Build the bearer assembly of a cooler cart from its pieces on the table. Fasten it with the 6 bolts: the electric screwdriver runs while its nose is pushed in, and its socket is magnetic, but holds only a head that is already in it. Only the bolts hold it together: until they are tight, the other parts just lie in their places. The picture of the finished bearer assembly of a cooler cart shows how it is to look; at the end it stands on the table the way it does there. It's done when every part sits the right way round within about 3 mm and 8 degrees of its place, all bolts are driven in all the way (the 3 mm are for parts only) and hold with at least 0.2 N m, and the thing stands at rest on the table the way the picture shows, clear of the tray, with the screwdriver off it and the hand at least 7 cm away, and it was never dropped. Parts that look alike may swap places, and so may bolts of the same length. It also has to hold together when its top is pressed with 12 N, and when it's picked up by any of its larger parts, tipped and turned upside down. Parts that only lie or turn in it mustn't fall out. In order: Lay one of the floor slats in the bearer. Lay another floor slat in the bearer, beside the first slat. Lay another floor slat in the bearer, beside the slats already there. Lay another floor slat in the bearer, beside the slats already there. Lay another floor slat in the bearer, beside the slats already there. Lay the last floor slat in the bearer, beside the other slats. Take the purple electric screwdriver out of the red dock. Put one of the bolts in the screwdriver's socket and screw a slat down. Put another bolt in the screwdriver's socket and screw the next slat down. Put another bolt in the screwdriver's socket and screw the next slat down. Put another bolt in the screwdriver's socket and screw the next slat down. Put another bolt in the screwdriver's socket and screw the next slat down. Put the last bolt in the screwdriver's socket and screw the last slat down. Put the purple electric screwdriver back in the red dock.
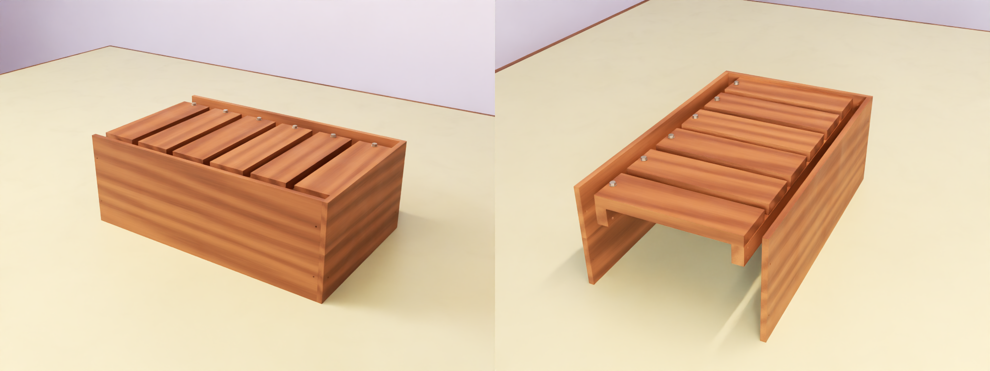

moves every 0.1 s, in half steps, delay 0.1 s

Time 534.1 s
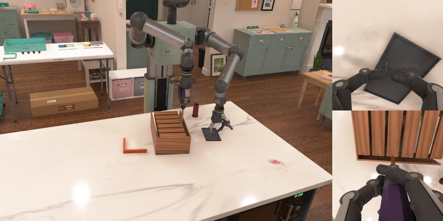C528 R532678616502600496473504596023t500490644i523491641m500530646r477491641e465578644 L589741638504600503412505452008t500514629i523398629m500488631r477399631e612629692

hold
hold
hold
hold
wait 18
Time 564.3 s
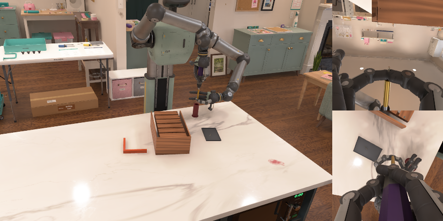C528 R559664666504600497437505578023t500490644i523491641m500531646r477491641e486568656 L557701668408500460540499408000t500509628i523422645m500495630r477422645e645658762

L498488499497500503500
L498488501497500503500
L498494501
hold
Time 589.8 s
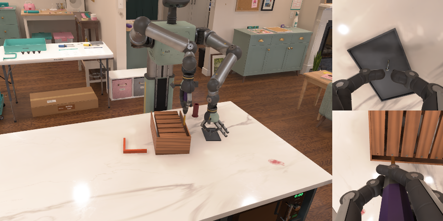C528 R534679603502600495472505596023t500490644i523491641m500531646r477491640e470583642 L579741637506600498408506539008t500514628i523398629m500488630r477398629e608627690

hold
Rr500499499
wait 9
Rr500501500
hold
hold
hold
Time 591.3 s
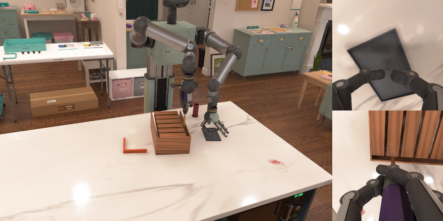C528 R534679603502600495472505596023t500490644i523491641m500531646r477492641e470583642 L579741637506600498408506539008t500514628i523398629m500488630r477398629e608627690

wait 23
Rr500501501
hold
hold
hold
L499504504500498500500
Rr500499500 L499512504500496500500
L501520504500494500500
L501526502500492500500
L499522502500494500500
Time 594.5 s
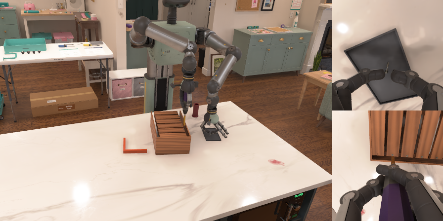C528 R534679603502600495472505596023t500490644i523491641m500531646r477491641e470583642 L579743637506600498407506536008t500514628i523398629m500488630r477398629e608629690

L499512502
L500504500
L499504502
Rr500500499
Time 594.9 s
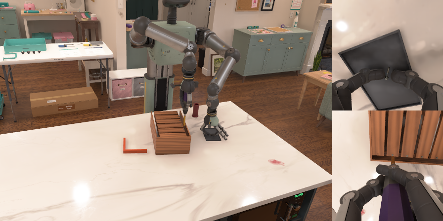C528 R534679603502600495472505596023t500490644i523491641m500531646r477491642e470583642 L580747637506600499406506534008t500514628i523398629m500488630r477398629e607631689

L499504504500498500500t500500501
hold
hold
Lt500500501
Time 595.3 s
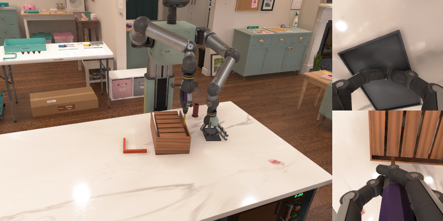C528 R534679603502600495472505596023t500490644i523491641m500531646r477491641e470583642 L579747637505600499406505533007t500513628i523398629m500488630r477398629e607632689

L501502502t500496501m500504500
Rr500501501 Lm500505500
Lt500496500
Lt500496501m500505500
Rr500499500
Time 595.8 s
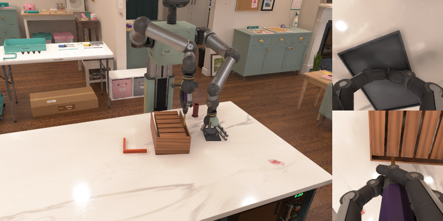C528 R534679603502600495472505596023t500490644i523491641m500531646r477492641e470584642 L579747637505600499406505533000t500509628i523398629m500493630r477398629e607632689

Lt500502501m500501500
Lt500500499i500501501m500503498r500501501
Lt500499498i500504503m500505496r500505504
Li500505504r500506505
Lt500497499i500506505r500506505
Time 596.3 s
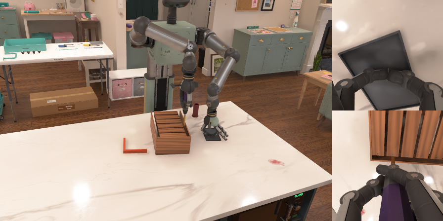C528 R534679603502600495472505596023t500490644i523491641m500531646r477491641e470584642 L580747636506600499406506533000t500509628i523399630m500494630r477399630e606632689

Li500506505m500506497r500506505
Lt500496499i500506505r500507505
Lt500496498i500507505m500507496r500507505
Lr500507504
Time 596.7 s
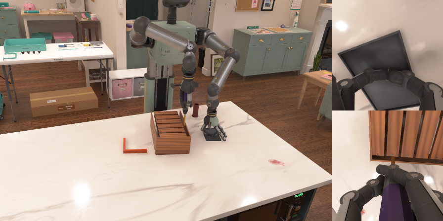C528 R534679603502600495472505596023t500490644i523491641m500531646r477491641e470583642 L580747637506600499406506533000t500509628i523406636m500494630r477406637e606632689

Lr500507504
Rr500499499 Li500504503r500507504
L499502504i500505503r500507504
Li500504502r500507504
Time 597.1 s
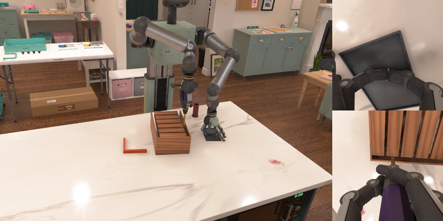C528 R534679603502600495472505596023t500490644i523491641m500531646r477491641e470583642 L580747636506600498406506533000t500509628i523410639m500494630r477412640e606632689

Li500501501r500507504
Li500504502r500507504
Li500505503
Li500503502
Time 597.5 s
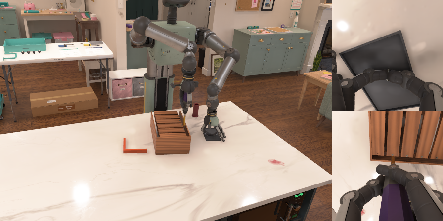C528 R534679603502600495472505596023t500490644i523491641m500531646r477491641e470584642 L580747636507600498406507533000t500509628i523412640m500494630r477414641e606632689

Li500504502r500506503
hold
Li500503502
Li500505503r500506503
hold
Li500503502r500507503
hold
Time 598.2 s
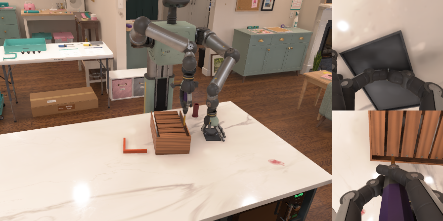C528 R534679603502600495472505596023t500490644i523491641m500531646r477491641e470584642 L580747636507600498406507533000t500509628i523413641m500494630r477414641e606632689

Lr500507504
Li500501501r500506503
hold
R501494504 Li500500499r500507503
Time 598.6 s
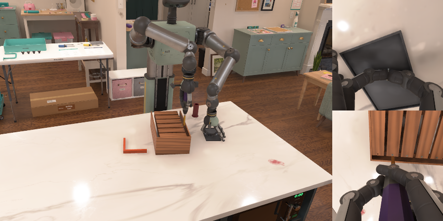C528 R534679603502600495472505596023t500490644i523491641m500531646r477491641e470584642 L580747636507600498406507533000t500509628i523412641m500494630r477415642e606632689

R502486509i500501501 L499500504i500499499
R505476518 L499494504i500500499r500506503
R512464531 L497484503i500505503
R517454547i500499500 L496472505499496504500i500506503
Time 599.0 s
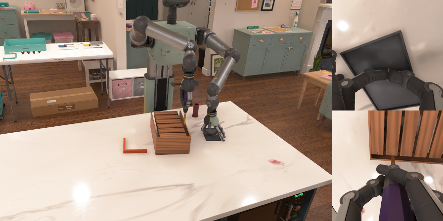C528 R535677605502600495472505596023t500490644i523492642m500531646r477491641e470582642 L580747636507600499406507533000t500509628i523412640m500495630r477417642e606631689

R521448563r500501500 L498456506497488511500i500506503m500506497r500503502
R524450574 L502444507492476519500m500505498
R531456585 L503440509492462527500t500498499i500501500m500503499r500497499
R534468588e520478516 L503444511492452535500i500497498r500494497
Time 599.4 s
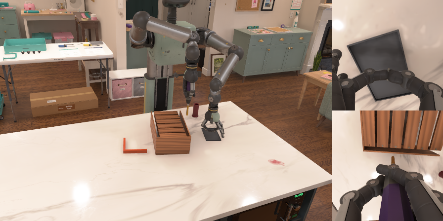C528 R539667617503600495472505596023t500490644i523492642m500531646r477491641e469576645 L579738637499600496403500524000t500509628i523419643m500495630r477421645e614627693

R536476590 L502444513494444542500i500495497r500493496
R534482589 L499448516496442547500t500497498i500495497m500504498r500494497
R533484591i500499499 L496448520501442551500i500496498r500496497
R532488593e536478526 L493452525505444552500i500497499r500497498
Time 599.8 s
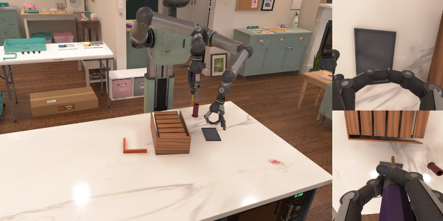C528 R547662636502600495472506596023t500490644i523492642m500531646r477491641e473572649 L579726639473595485405471485000t500509628i523415641m500495630r477415641e632627709

R533496591e541474531 L491454529509444553500i500498499
R529502584 L490458533513448554500
R526508575 L490460534517454555500t500496498i500501501m500505498r500501501
R519512560 L490464534521458556500i500503502m500505497r500503502
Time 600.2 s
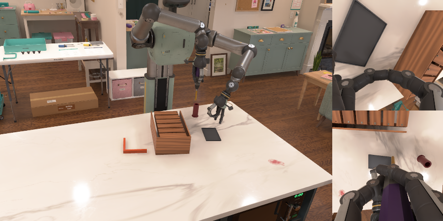C528 R555661655502600495472506596023t500490644i523491641m500531646r477491641e481568654 L577716645447581474437442448000t500509628i523412640m500495630r477412640e644634729

R513510541 L487468538524460557500t500495497i500506503m500506497r500506503
R505506525 L483472541526462558500i500505502m500507497r500506503
L480478544528466561500i500505502m500506497r500506503
L477484547531470564500t500497498i500501500m500504498r500501501
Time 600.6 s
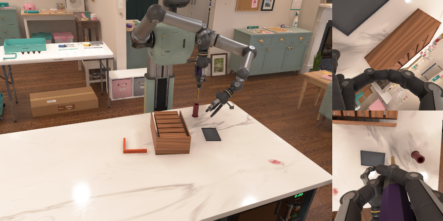C528 R558664665502600495472505596023t500490644i523491641m500531646r477491641e486569655 L575708652426559467484437424000t500508628i523417643m500495630r477417642e649641746

R498496501 L477490549535474565500i500497499r500497498
L476496551539480566500i500495498r500494497
L474504551539484566500i500495498
L472512544536488561500i500497498r500496498
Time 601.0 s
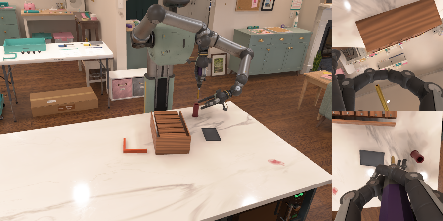C528 R559664665502600495472505596023t500490644i523491641m500531646r477491641e486569655 L570705663412529462526462411000t500508629i523415642m500495631r477416642e649649760

L465518533531494551500
L462516516522498538500i500498499r500498499e478544496
L458510500514498523500
L461504490505498510500
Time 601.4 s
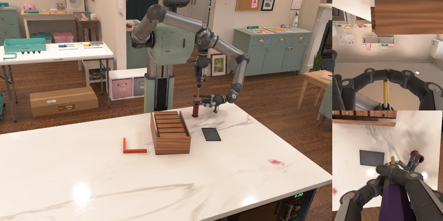C528 R559664665502600495472505596023t500490644i523491641m500531646r477491641e486569655 L564708669408503461539496408000t500508629i523412640m500495631r477412640e645659764

L469500491
L480498496
L490498499
hold
